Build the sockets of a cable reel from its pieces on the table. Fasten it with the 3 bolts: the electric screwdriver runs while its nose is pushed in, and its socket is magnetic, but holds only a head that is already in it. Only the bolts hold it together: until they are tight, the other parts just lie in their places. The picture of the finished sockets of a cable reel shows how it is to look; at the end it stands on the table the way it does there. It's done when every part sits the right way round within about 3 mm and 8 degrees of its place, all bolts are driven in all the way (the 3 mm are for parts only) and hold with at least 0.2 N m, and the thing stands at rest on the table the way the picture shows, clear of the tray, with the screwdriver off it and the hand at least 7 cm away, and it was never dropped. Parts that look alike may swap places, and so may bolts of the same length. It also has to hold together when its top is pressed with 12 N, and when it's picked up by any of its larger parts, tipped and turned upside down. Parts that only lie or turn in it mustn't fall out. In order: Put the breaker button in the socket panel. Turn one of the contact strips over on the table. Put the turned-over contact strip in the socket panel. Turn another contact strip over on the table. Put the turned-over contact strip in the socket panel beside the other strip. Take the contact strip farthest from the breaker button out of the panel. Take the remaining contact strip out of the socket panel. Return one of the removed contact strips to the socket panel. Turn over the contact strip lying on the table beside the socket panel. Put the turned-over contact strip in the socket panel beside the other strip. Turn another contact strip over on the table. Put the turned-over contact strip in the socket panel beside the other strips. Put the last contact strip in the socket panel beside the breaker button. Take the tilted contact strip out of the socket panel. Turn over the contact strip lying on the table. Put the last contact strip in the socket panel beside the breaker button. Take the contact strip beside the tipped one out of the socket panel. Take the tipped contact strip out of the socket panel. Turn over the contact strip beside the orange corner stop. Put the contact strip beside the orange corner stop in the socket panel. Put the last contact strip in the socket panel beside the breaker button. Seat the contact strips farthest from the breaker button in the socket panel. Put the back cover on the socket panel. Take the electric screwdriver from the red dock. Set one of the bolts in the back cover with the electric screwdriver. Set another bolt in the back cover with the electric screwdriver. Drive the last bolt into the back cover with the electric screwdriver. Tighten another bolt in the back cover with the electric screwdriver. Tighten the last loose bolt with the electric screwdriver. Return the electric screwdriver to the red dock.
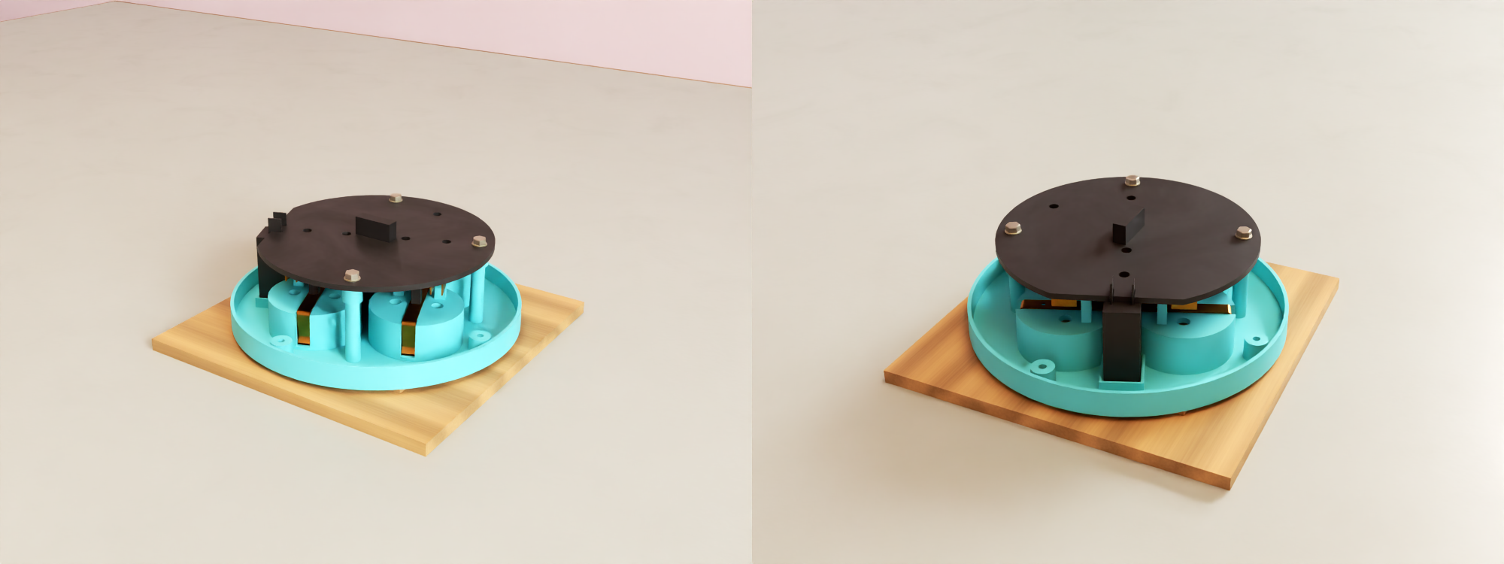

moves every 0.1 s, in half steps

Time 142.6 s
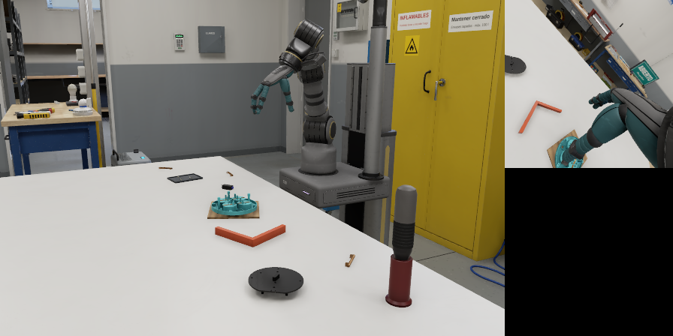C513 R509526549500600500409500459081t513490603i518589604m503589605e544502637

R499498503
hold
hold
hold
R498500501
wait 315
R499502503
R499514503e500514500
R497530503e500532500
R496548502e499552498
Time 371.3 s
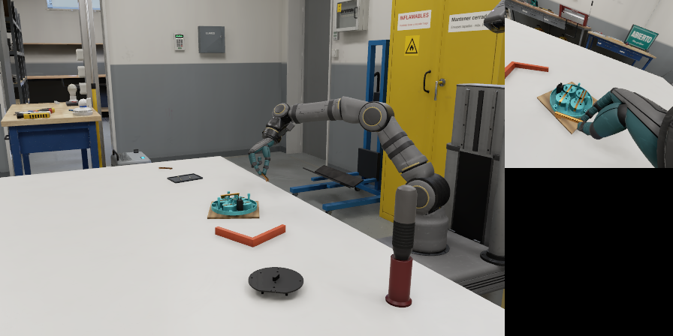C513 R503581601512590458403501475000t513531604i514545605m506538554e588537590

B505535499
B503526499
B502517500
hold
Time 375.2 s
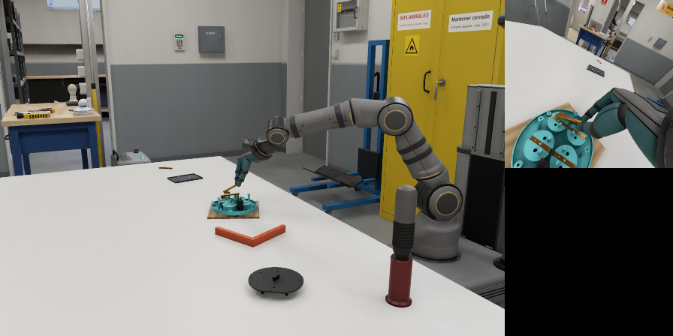C513 R485585587466593490463497593000t514531605i514545605m506538554e588531550

R497512499502512499500
hold
R500502500
Rt501507498
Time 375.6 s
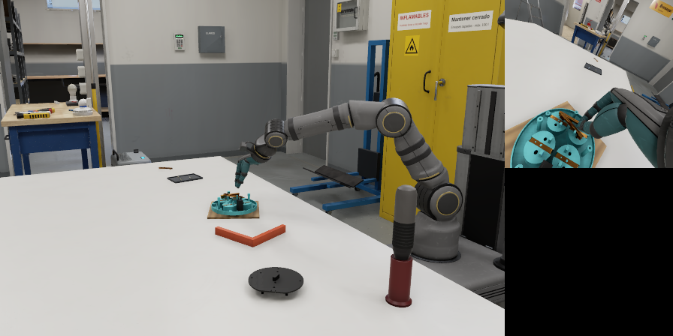C513 R485587587466594491467497594000t514533604i515542605m506538554e587532549

Rt499506498
hold
hold
Ri500496498
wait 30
R500502500498500505500
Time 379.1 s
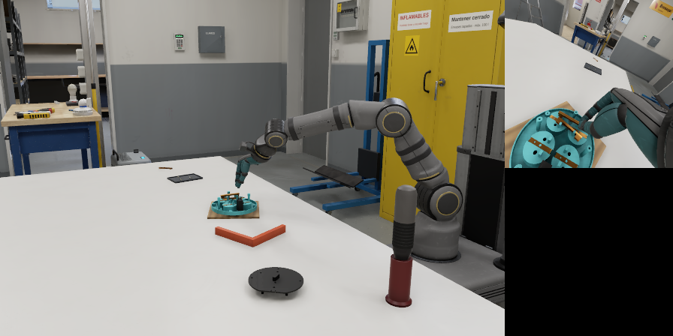C513 R485587587466594491467497594000t513534604i514542604m506538554e587532549

R504508498492498516500
R500498500500500500500
hold
hold
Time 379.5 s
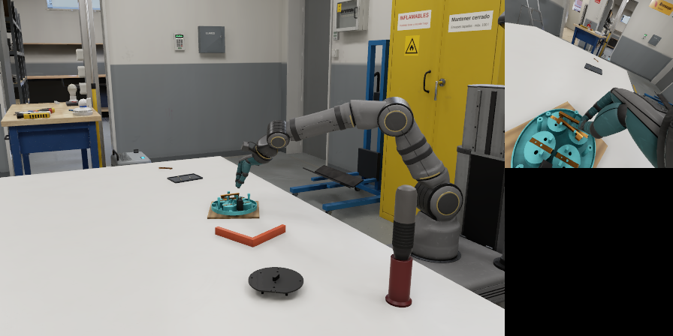C513 R485587587464593491466497594000t513534604i514542604m506538554e588531549

hold
hold
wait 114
R500502500501502497500
R501506497500510489500
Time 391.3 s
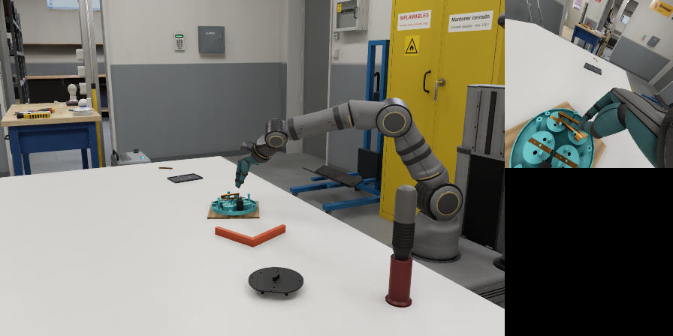C513 R485587587466594492467497594000t513534604i514542604m506538554e587532549

R502512495500518483500
R506518493499526477500
R508524493499528472500
R508526493499524477500
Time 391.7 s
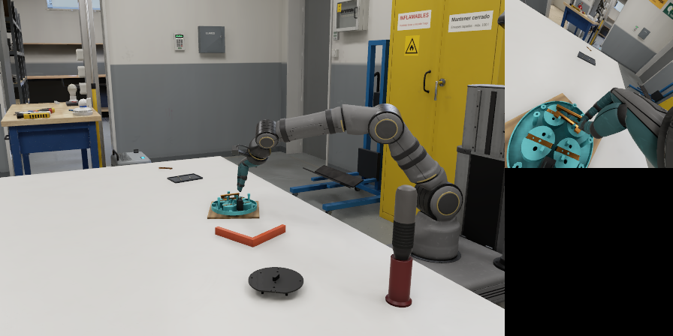C513 R486590586478597495481500598000t513534604i514542604m506538554e582536547

R504526494500518483500
R502522495
R499520498500504496500
hold
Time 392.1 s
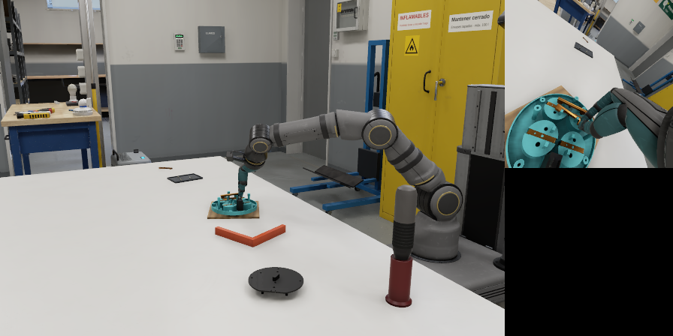C513 R487594586483598496486501599000t513534604i514542604m506538554e578539546

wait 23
R501500502
hold
R501502502
hold
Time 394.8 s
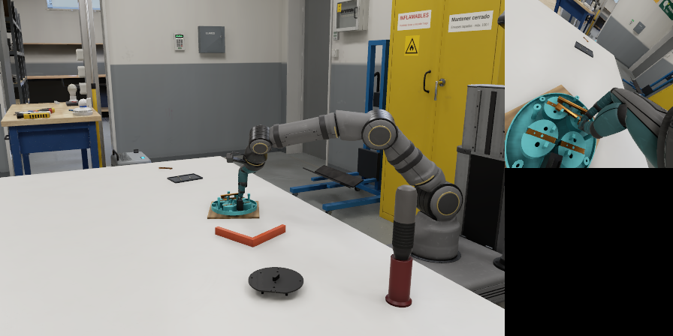C513 R487594586483598496486501599000t513534604i514542604m506538554e577539546

hold
R500502500
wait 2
R500502500
R503502501
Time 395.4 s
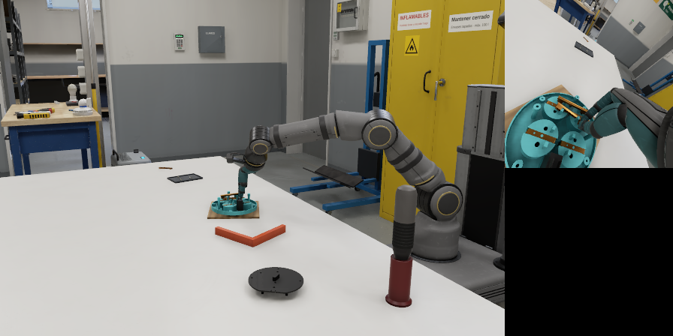C513 R487594586483598496486501599000t513534604i514542604m506538554e577539546

hold
R505500502
R505500502
R508500503
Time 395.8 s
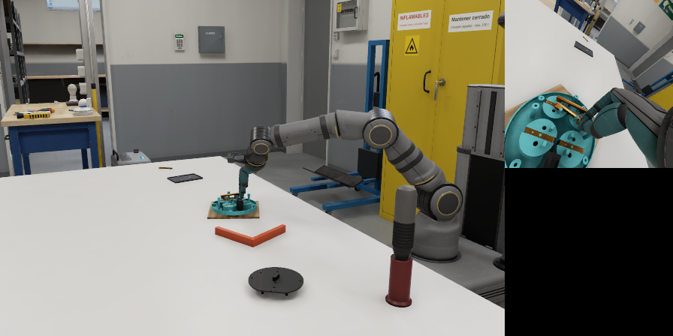C513 R488594586483598496486501599000t513534604i514542604m506538554e578539546

R508500503
R508502503
R506500504
R505500502
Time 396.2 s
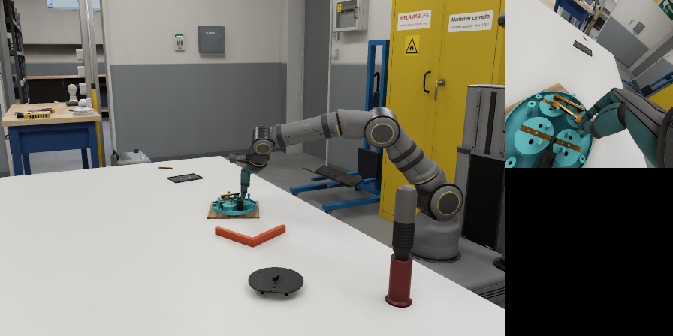C513 R489594587483598496486501599000t513534604i514542604m506538554e579538546

R505500502
hold
R503500501
hold
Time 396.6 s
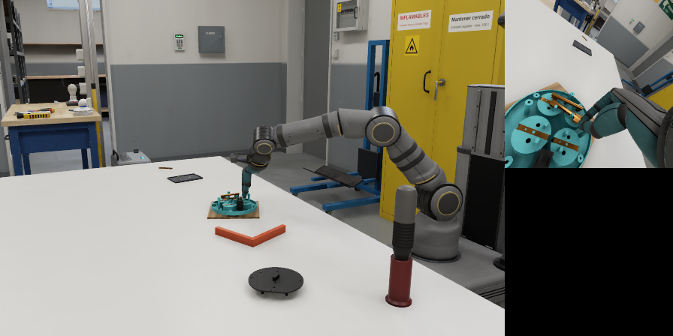C513 R490595587483598496486501599000t513534604i514542604m506538554e580537546

hold
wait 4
Re496504484
hold
R500500500
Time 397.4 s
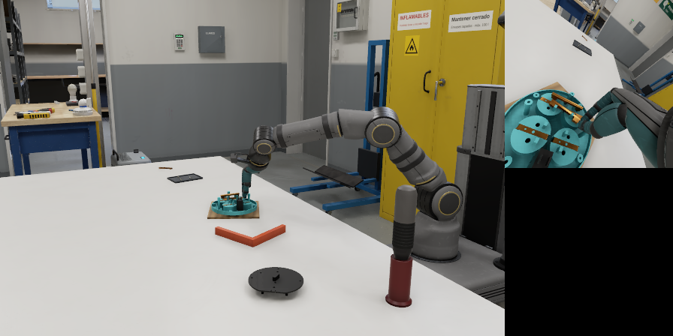C513 R490595587483598496486501599000t513534604i514542604m506538554e579538545

hold
hold
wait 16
R500496500
R500486500501498497500
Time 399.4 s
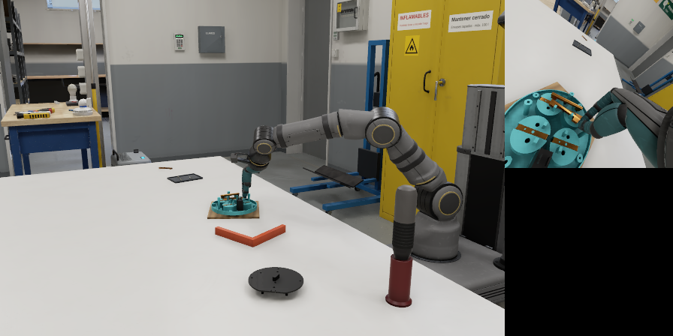C513 R490594587483598496486501599000t513534604i514542604m506538554e579538544

R499474503501494493500
R497466503506488483500
R496466506507484475500
R496472506507482475500
